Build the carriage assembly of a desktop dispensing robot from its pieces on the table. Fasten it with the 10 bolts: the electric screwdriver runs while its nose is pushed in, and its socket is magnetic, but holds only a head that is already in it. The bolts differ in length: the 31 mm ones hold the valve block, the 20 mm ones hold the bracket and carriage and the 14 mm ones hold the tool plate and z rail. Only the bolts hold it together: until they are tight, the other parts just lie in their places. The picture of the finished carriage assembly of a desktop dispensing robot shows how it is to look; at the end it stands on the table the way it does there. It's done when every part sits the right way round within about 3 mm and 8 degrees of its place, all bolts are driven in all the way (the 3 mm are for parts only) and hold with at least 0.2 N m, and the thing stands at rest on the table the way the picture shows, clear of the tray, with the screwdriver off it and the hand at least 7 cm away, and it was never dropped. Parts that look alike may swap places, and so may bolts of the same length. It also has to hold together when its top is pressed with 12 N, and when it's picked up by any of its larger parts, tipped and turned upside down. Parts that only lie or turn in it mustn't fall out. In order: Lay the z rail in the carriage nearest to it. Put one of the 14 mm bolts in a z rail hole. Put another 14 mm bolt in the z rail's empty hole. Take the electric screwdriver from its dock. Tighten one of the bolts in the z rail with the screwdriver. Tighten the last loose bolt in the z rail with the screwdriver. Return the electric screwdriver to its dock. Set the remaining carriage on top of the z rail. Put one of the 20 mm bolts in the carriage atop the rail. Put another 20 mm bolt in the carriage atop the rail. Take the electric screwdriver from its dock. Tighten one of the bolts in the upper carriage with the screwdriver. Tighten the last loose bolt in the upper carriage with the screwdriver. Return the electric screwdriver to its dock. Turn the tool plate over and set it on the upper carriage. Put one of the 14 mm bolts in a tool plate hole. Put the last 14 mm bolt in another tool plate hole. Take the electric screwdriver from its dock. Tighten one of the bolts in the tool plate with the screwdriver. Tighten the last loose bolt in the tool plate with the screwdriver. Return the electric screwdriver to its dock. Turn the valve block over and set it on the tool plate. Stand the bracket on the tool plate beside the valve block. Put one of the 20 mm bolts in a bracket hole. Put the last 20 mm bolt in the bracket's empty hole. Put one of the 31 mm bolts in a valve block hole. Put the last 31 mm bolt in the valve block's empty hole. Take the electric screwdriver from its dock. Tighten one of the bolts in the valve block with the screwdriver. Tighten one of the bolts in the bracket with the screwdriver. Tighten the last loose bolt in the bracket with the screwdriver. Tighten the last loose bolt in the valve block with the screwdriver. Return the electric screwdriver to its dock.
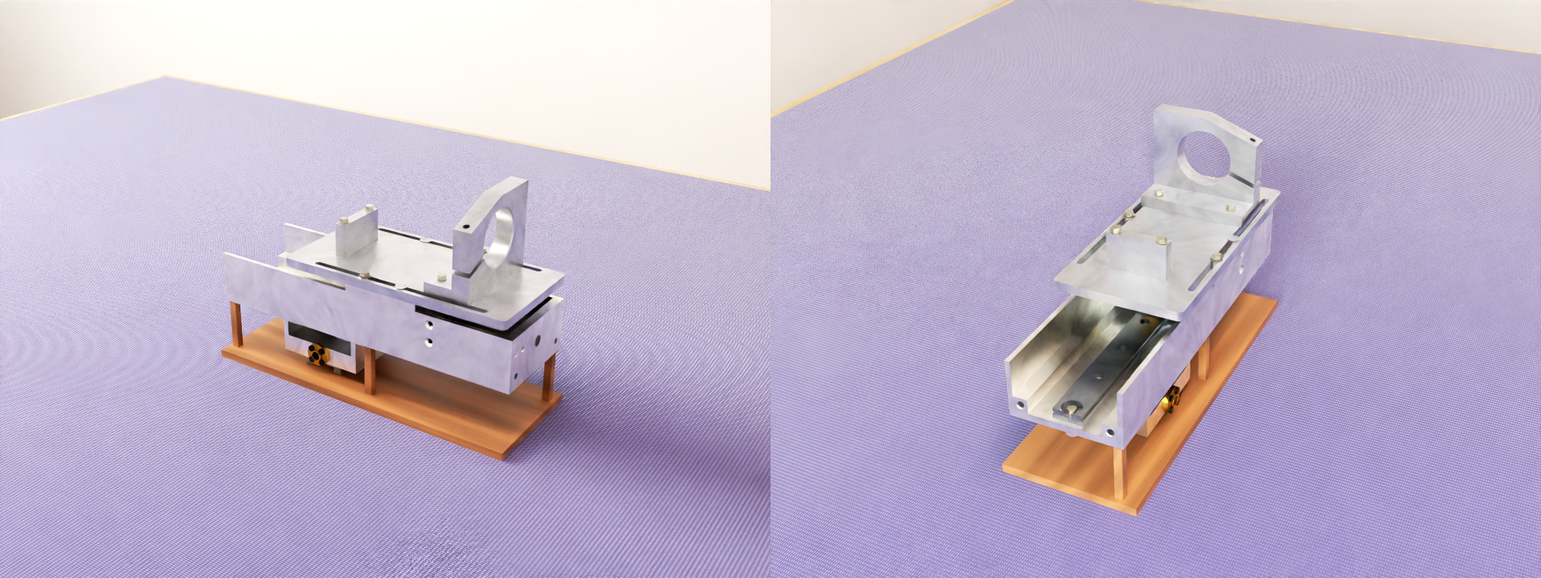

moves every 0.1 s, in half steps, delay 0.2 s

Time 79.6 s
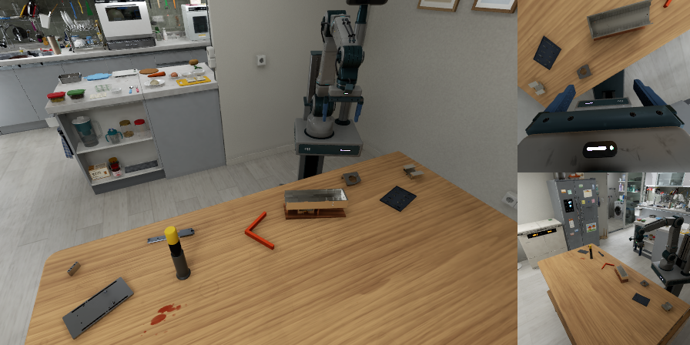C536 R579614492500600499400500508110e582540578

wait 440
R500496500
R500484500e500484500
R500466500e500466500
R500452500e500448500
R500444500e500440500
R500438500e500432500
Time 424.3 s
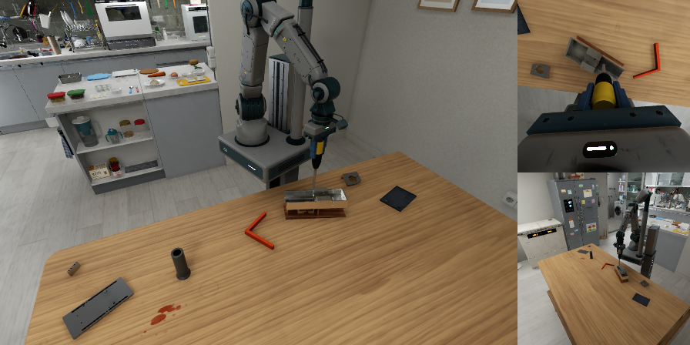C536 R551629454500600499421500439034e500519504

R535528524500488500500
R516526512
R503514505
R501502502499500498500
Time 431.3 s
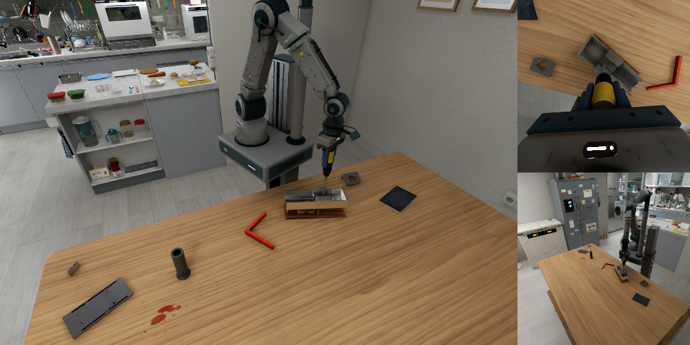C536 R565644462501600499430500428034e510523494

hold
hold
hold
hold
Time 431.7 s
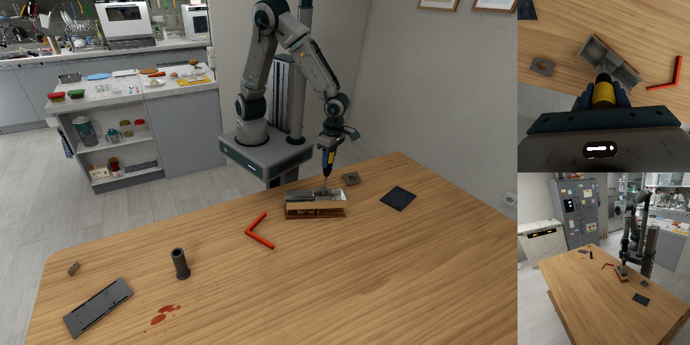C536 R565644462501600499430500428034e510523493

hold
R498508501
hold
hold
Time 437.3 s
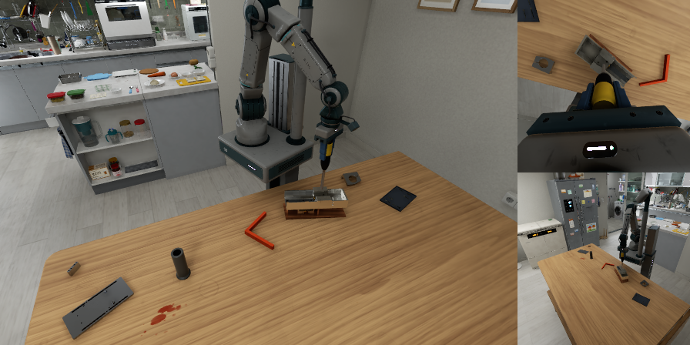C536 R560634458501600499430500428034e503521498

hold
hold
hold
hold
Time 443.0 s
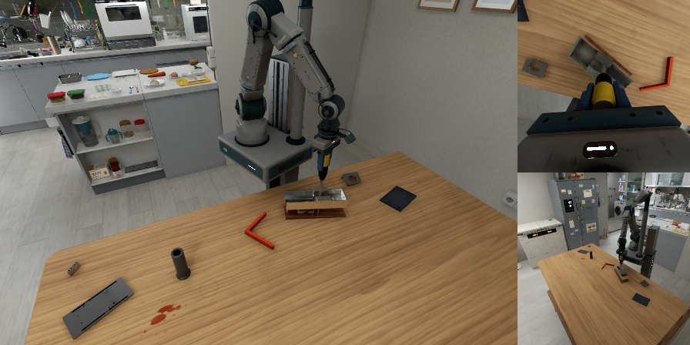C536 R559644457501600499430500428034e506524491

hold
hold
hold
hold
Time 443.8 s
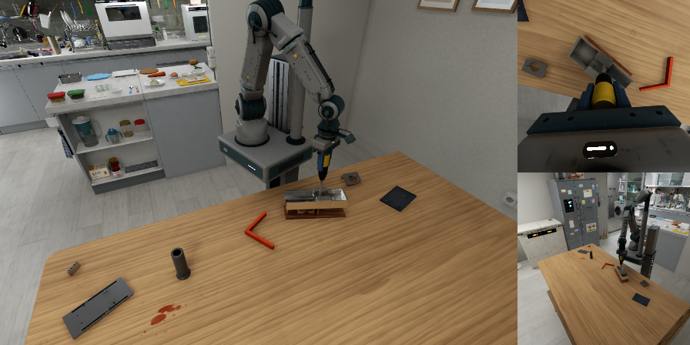C536 R559644457501600499430500428034e506524490

R499506502
R499508502
hold
hold
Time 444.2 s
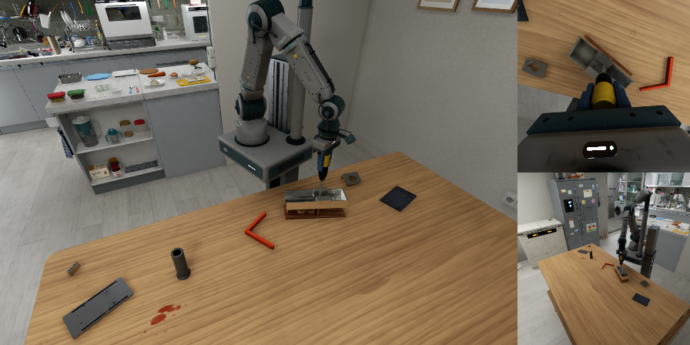C536 R559644456501600499430500428034e506524490

hold
hold
hold
hold
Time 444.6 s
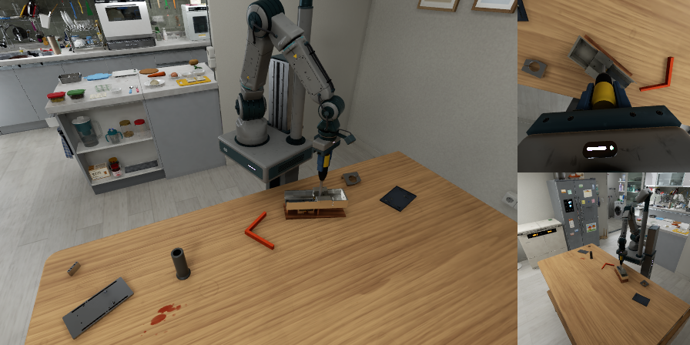C536 R559645456501600499430500428034e506524490

hold
hold
R501508502
hold
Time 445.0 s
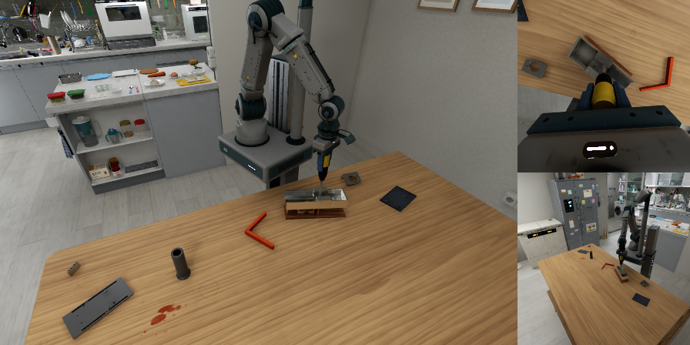C536 R559645456501600499430500428034e506524490

hold
hold
hold
hold
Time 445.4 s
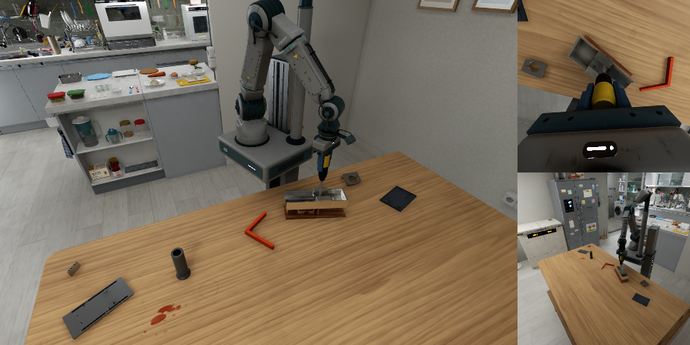C536 R559645456501600499430500428034e506524490

hold
hold
hold
R498508501
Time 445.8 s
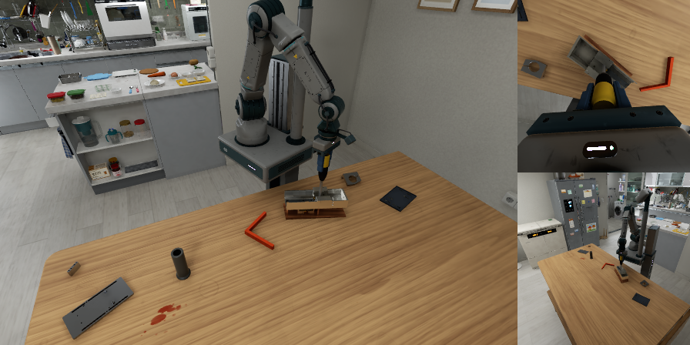C536 R559645457501600499430500428034e506524490

hold
hold
hold
R501506502
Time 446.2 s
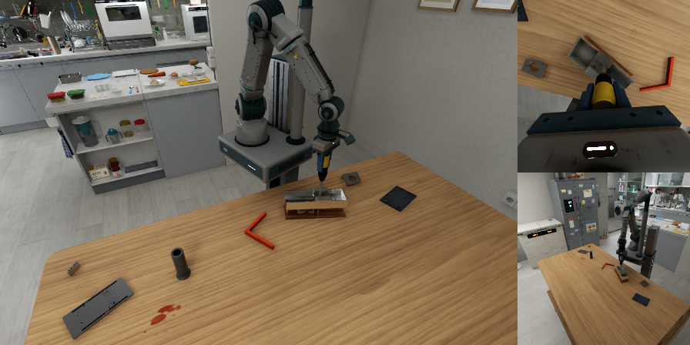C536 R559645456501600499430500428034e506524490

hold
hold
hold
hold
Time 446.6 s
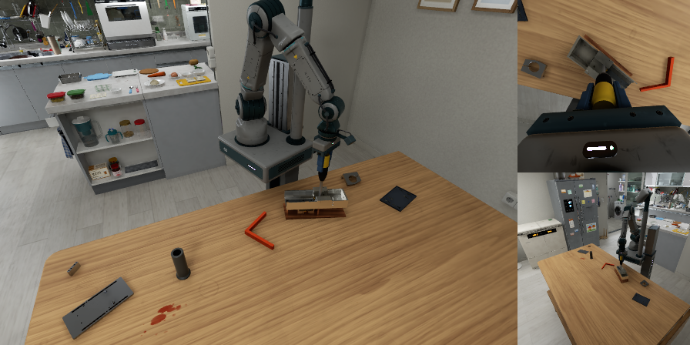C536 R559645456501600499430500428034e506524490

hold
R501508502
hold
hold
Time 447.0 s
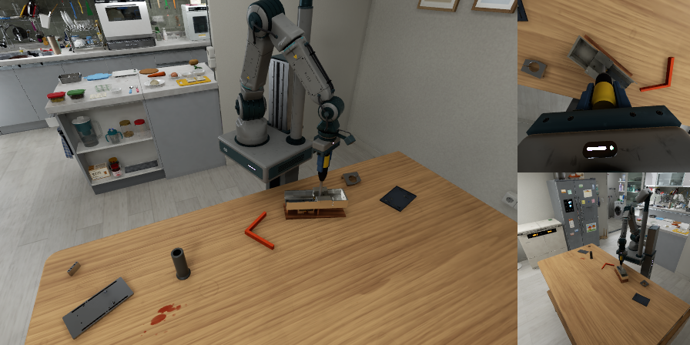C536 R559645457501600499430500428034e506524490

R498506501
hold
hold
hold
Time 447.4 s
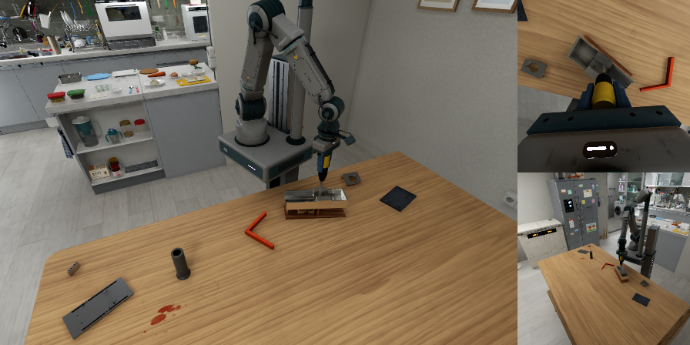C536 R559645456501600499430500428034e506524490

R501506502
hold
hold
hold
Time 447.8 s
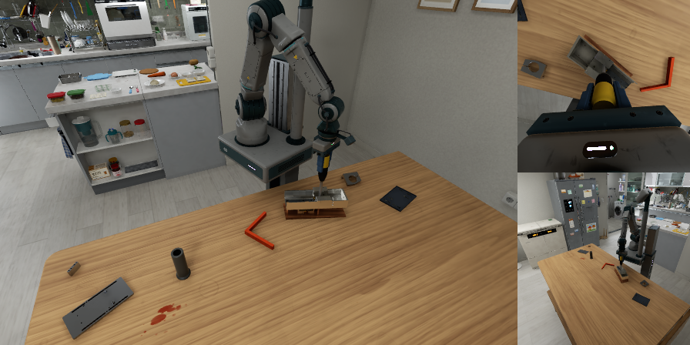C536 R559645456501600499431500428034e506524490

hold
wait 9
R499502502
R498490501
R498474501
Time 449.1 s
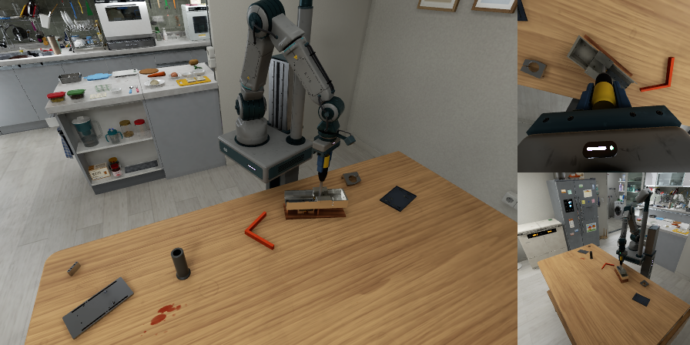C536 R559645456501600499430500428034e506524490

R495452497
R483434490501504502500
R451440474500510500500
R422458457500516500500
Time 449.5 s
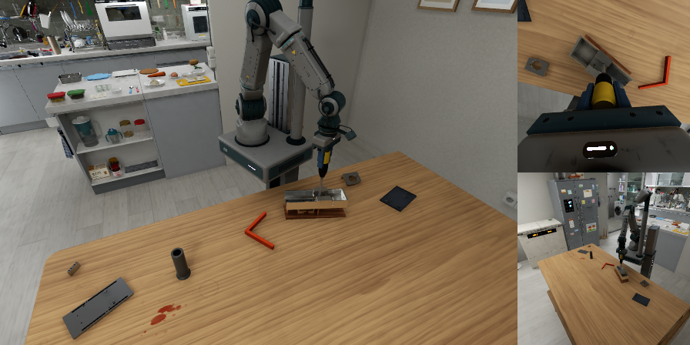C536 R559639456501600499430500428034e504523493

R405474449500520500500
R405484447500522500500
R406488444500524500500
R405490441500524500500
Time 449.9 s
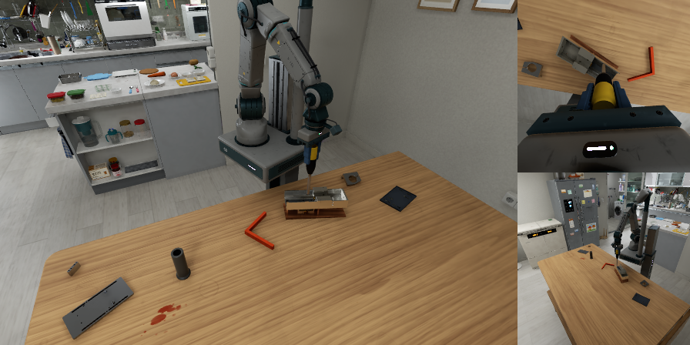C536 R543631448501600499422500437034e498519500

R405488441500524500500
R406488443501526502500
R404488443501528502500
R404490443500528500500
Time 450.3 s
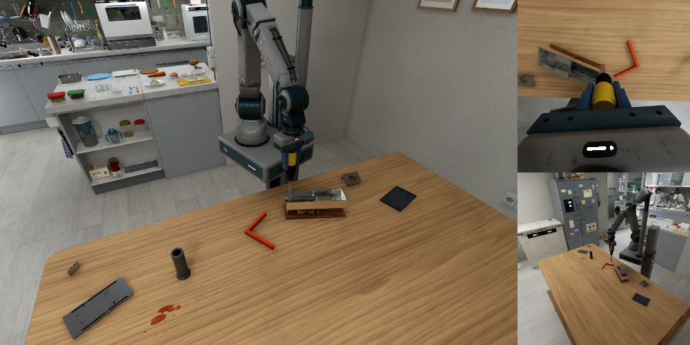C536 R524629436501600500413501451034e493519500

R402492446500528500500
R405490447500530500500
R407490446500530500500
R407490446501530502500
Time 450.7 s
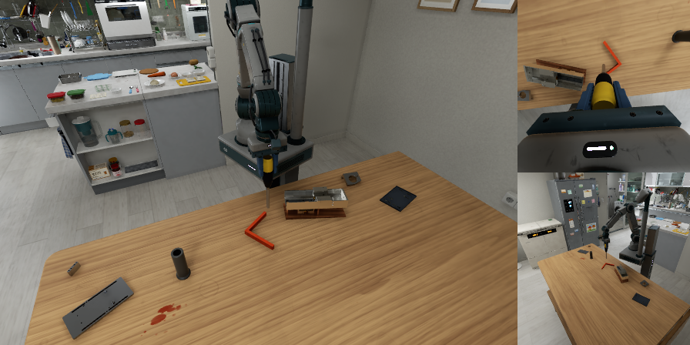C536 R504627425501600500405501470034e488520496

R404490445501528502500
R404490443498528501500
R406494444498528501500
R409494446500528500500
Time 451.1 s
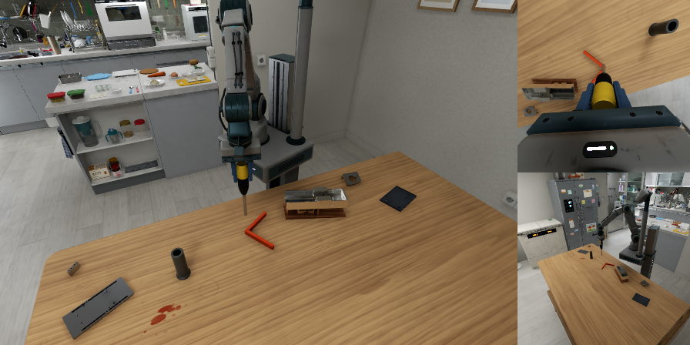C536 R485625413501600501401501490034e483523490

R406492444500528500500
R404492443500526500500
R404494445500524500500
R406496444501524502500
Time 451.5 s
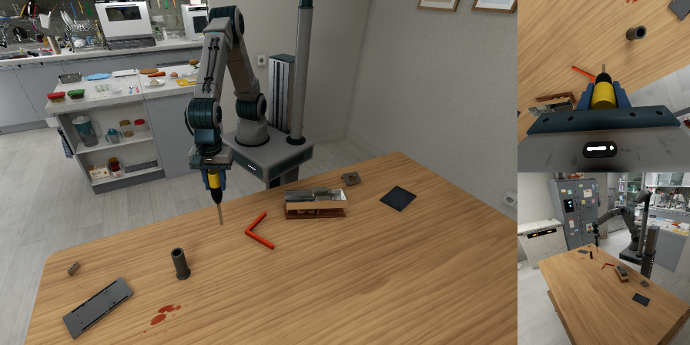C536 R466624402501600500401501510034e476528482

R406498444499522502500
R407500446498520501500
R417508454498516501500
R434516464500512500500
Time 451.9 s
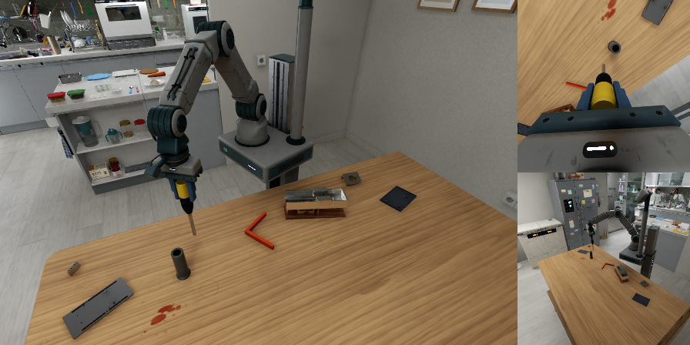C536 R446624390500600500403500526034e468536472

R461522477500508500500
R480522489
hold
R500502500
